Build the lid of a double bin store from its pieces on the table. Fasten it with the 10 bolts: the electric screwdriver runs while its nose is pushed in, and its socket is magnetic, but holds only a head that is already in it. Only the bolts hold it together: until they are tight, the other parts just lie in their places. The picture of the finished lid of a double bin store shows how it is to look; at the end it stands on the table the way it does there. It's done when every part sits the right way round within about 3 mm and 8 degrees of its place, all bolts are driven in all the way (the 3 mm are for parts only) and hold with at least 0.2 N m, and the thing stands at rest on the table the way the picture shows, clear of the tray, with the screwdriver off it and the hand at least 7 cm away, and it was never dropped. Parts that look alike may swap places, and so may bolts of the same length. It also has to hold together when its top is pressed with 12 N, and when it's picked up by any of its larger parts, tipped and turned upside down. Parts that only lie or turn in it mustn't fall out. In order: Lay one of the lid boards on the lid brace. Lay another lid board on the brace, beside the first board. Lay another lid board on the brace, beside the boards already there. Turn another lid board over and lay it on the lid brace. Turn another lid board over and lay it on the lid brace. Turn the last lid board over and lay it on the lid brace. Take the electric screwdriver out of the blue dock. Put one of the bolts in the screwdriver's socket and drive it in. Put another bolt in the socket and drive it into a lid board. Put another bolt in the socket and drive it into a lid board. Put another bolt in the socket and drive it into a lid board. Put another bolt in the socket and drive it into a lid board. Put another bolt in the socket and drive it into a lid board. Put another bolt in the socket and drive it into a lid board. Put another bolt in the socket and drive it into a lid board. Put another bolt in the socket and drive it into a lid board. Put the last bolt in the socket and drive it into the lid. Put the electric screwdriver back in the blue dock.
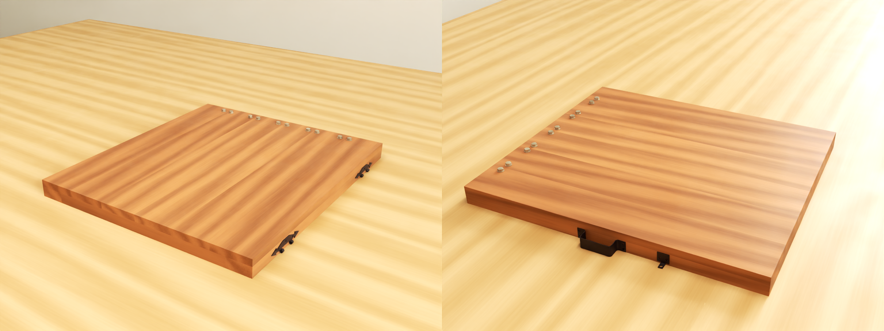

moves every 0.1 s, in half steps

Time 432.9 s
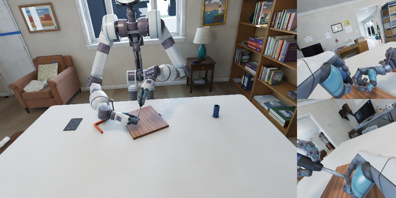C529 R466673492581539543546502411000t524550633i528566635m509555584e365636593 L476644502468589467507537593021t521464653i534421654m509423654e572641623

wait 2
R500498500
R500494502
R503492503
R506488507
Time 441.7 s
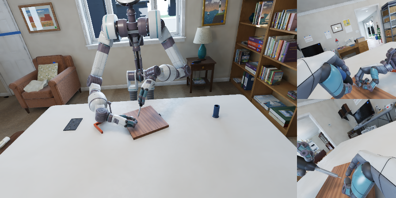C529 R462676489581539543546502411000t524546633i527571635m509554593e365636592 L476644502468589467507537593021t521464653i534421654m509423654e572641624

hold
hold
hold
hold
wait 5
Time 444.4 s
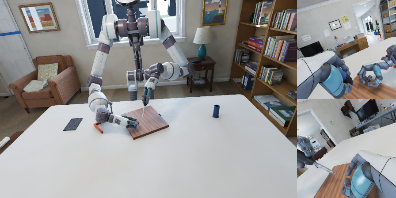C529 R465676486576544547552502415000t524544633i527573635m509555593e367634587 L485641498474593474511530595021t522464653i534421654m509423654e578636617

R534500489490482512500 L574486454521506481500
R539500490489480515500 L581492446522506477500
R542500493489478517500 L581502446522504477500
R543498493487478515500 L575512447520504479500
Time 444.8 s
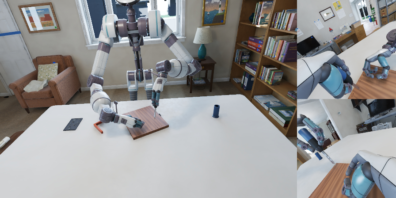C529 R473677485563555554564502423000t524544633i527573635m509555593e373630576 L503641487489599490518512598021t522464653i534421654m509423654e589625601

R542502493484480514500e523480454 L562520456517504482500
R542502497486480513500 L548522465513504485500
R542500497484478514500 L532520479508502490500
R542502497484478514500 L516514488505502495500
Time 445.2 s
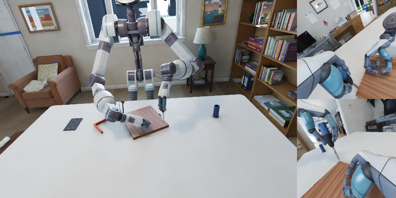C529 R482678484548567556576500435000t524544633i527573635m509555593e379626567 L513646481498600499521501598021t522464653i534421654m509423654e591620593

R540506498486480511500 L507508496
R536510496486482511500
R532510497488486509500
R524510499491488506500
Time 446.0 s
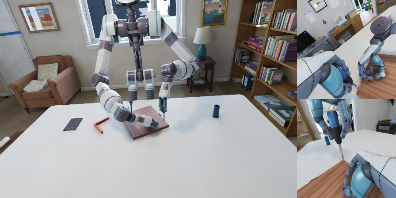C529 R490682483534576555585500447000t524544633i527573635m509555593e389623559 L513647481499600500521500598021t522464653i534421654m509423654e592619593

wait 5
R500500500
Lt504469489
hold
hold
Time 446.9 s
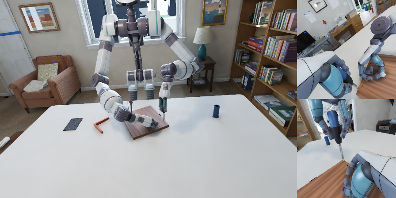C529 R490682483535576555585500447000t524544633i527573635m509555593e389623559 L513647481499600500521500598021t522464653i534421654m509423654e592619593

Lt503469489
hold
hold
hold
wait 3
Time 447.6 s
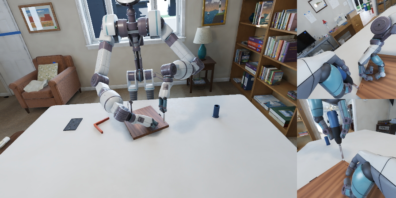C529 R490682483535576555585500447000t524544633i527573635m509555593e389623559 L513647481499600500521500598021t522464653i534421654m509423654e592619593

hold
hold
hold
hold
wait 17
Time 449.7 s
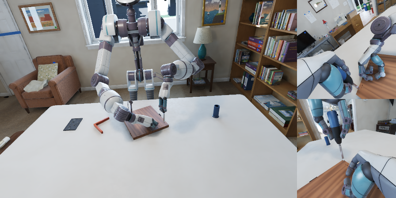C529 R490682483535576555585500447000t524544633i527573635m509555593e389623559 L513647481499600500521500598021t522464653i534421654m509423654e592619593

hold
L500496498
L498496498
L493500497
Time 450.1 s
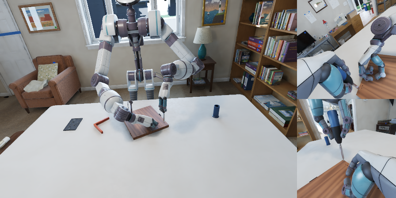C529 R490682483535576555585500447000t524544633i527573635m509555593e389623559 L513647481499600500521500598021t522464653i534421654m509423654e591619593

L489504496
L491504496
L493502497
hold
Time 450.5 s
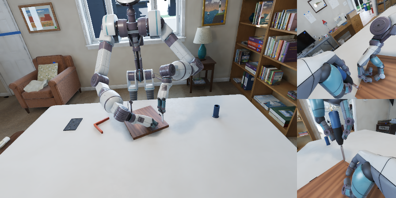C529 R490682483535576555585500447000t524544633i527573635m509555593e389623559 L511648480499600500521500598021t522464653i534421654m509423654e590620592

L500500500
hold
hold
hold
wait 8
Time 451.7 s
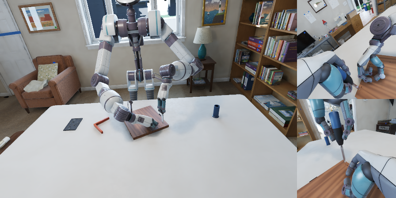C529 R490682483535576555585500447000t524544633i527573635m509555593e389623559 L511648480499600500521500598021t522464653i534421654m509423654e590620592

hold
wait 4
Lt502469489
hold
hold
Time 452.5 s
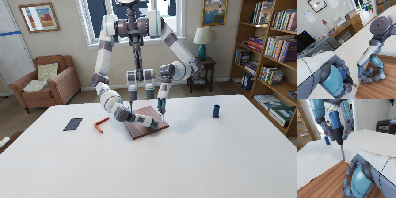C529 R490682483535576555585500447000t524544633i527573635m509555593e389623559 L511648480499600500521500598021t522464653i534421654m509423654e590620592

Lt503469489
hold
hold
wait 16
L500502500
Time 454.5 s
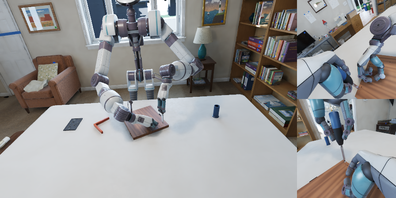C529 R490682483535576555585500447000t524544633i527573635m509555593e389623559 L511648480499600500521500598021t522464653i534421654m509423654e590620592

L500506500
L498508500
L498508500
L500508500
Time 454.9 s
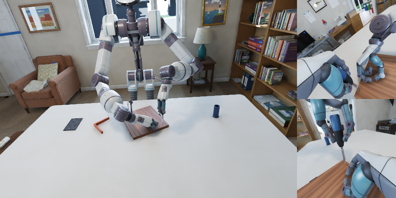C529 R490682483535576555585500447000t524544633i527573635m509555593e389623559 L511650480499600500521500598021t522464653i534421654m509423654e589621592

L500508500
L500508500
L500510500
L500510500
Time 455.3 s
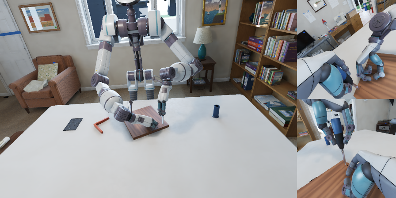C529 R490682483535576555585500447000t524544633i527573635m509555593e389623559 L511653480499600500521500598021t522464653i534421654m509423654e589622593

L500510500
L500508500
L500506500
L500498500
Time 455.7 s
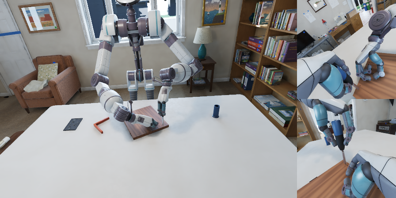C529 R490682484535576555585500447000t524544633i527573635m509555593e389623559 L511654480499600500521501598021t522464653i534421654m509423654e589622593

Lm500511496
hold
hold
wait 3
Lt504469489
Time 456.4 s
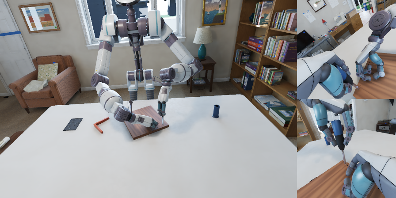C529 R490682483535576555585500447000t524544633i527573635m509555593e389623559 L511654480499600500521500598021t522464653i534421654m509423654e589622593

hold
hold
hold
hold
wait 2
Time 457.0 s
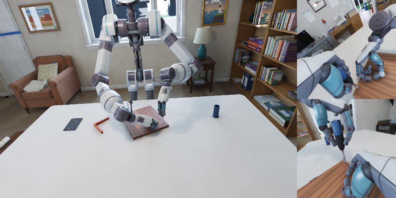C529 R490682483535576555585500447000t524544633i527573635m509555593e389623559 L511654480499600500521500598021t522464653i534421654m509424654e589622593

hold
L500500500
L500504500
L498508500
L500514500
L500516500
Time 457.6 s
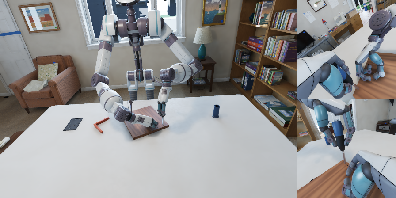C529 R490682484535576555585500447000t524544633i527573635m509555593e389623559 L511655480499600500521501598021t522464653i534421654m509424654e588622593

hold
L500510502
hold
hold
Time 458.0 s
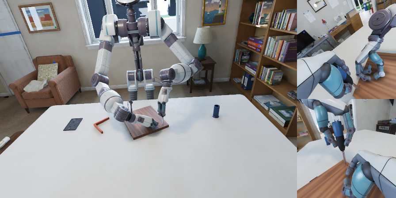C529 R490682484535576555585500447000t524544633i527573635m509555593e389623559 L511655480499600500521501598021t522464653i534421654m509424654e588622594

L500510500
hold
hold
L500510502
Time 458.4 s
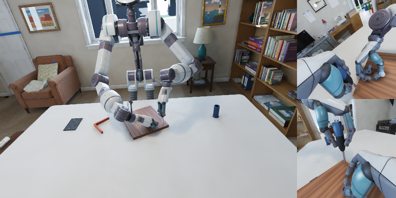C529 R490682484535576555585500447000t524544633i527573635m509555593e389623559 L511655480499600500521501598021t523464653i534421654m509424654e588622594

hold
hold
L500510500
hold
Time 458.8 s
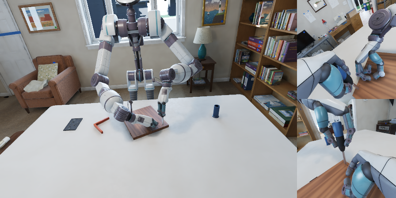C529 R490682484535576555585500447000t524544633i527573635m509555593e389623559 L511655480499600499521501598021t523464653i534421654m509424654e588622594

hold
L502512502t502469488
hold
Lt502469489
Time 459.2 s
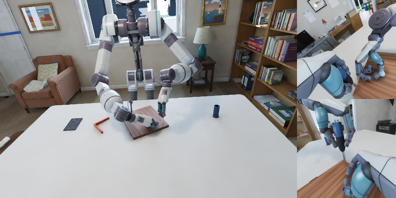C529 R490682484535576555585500447000t524544633i527573635m509555593e389623559 L511655480499600499521501598021t523464653i534421654m509424654e589622594

hold
hold
hold
hold
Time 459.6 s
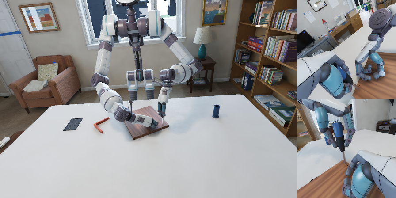C529 R490682484535576555585500447000t524544633i527573635m509555593e389623559 L511655480499600499521501598021t523464653i534421654m509424654e589622594

hold
hold
hold
L498512500
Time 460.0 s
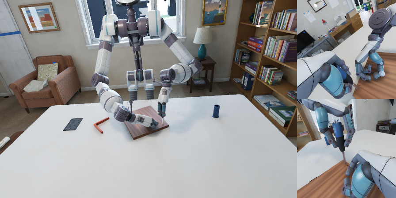C529 R490682484535576555585500447000t524544633i527573635m509555593e389623559 L511656480499600499521501598021t523464653i534421654m509424654e589622594

hold
L500510502
hold
hold
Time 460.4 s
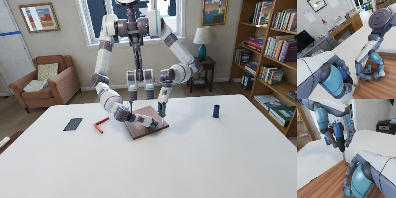C529 R490682484535576555585500447000t524544633i527573635m509555593e389623559 L511656480499600499521501598021t523464653i534421654m509424654e588623594

hold
L500512502
hold
hold
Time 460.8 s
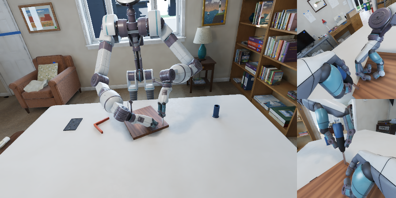C529 R490682484535576555585500447000t524544633i527573635m509555593e389623559 L511656480499600499521501598021t523464653i534421654m509424654e588623594

hold
hold
hold
hold
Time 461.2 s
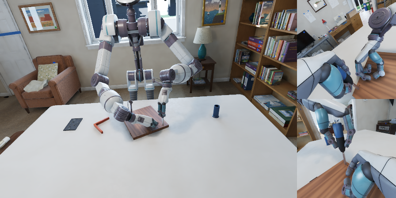C529 R490682484535576555585500447000t524544633i527573635m509555593e389623559 L511656480499600499521501598021t523464653i534421654m509424654e588623594

hold
hold
L500512500
hold
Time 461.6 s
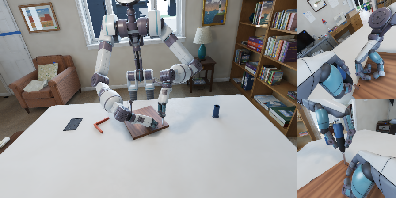C529 R490682484535576555585500447000t524544633i527573635m509555593e389623559 L511656479499600499521501598021t526464653i534420654m509425653e588623594

hold
L498510502t493469489i497521493m500506497
Lt490469489
Lt496470489m499509496
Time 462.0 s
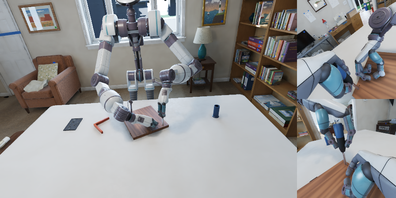C529 R490682484535576555585500447000t524544633i527573635m509555593e389623559 L511656480499600499521501598021t522463652i533420654m509423654e588623594

Lm499511495
Lt502470489i497520493m499512495
hold
hold
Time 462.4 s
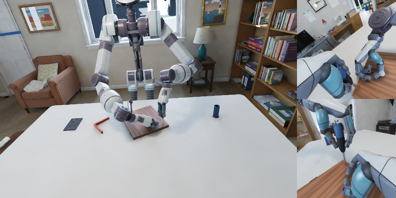C529 R490682484535576555585500447000t524544633i527573635m509555593e389623559 L511656480498600499521501598021t521463652i533420654m508423654e588623594

hold
hold
R500504500
R500506500
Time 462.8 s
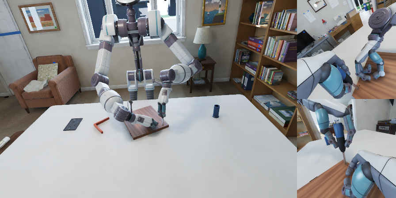C529 R490682484535576555585500447000t524544633i527573635m509555593e389623559 L511656480498600499521501598021t521463652i533420654m508423654e588623594

R500510500 L500508502
R502510498 L500504502
R502508498 L502502502
R500504498 L502498502
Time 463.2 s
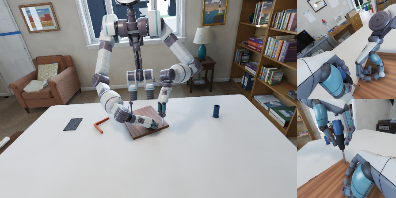C529 R491684483535576555585500447000t525544633i527573635m509555593e390623559 L511655480498600499521501598021t521463652i533420654m508423654e588623594

Ri499500500 L500494502
Rt499500500 L500488500
R500502500 L500480500
L500474500
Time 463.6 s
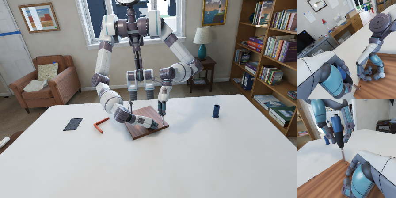C529 R490684483534576555585500447000t524544633i527573635m509555593e390623559 L511652480499600500521501598021t521463652i533420654m508423654e589622593

R501498504 L500480502
R501494504 L500484500
R500488500 L500490500
R500486500
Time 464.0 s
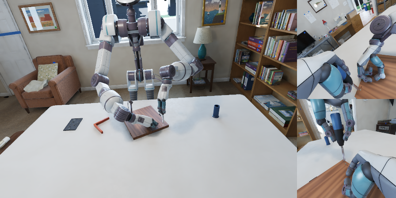C529 R490682483535576555584500446000t524544633i527573635m509555593e389623559 L511649480499600500521501598021t521463652i533420654m508423654e589621592

hold
R500498502
hold
R500500500 Lt503470489
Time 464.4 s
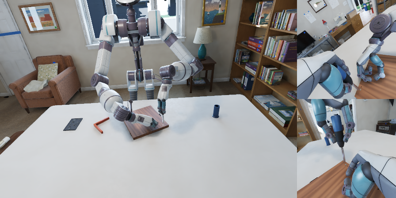C529 R490681483534576555585500447000t524544633i527573635m509555593e389623559 L511650480499600500521501598021t521463652i533420654m508423654e589621592

hold
hold
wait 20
Lt504470489
hold
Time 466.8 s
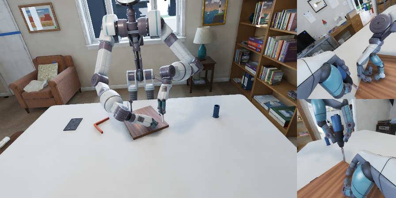C529 R490681483535576555585500447000t524544633i527573635m509555593e389623559 L511650480499600500521500598021t521463653i533420654m508423654e589621592

Lm500512495
hold
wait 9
Li497521493
hold
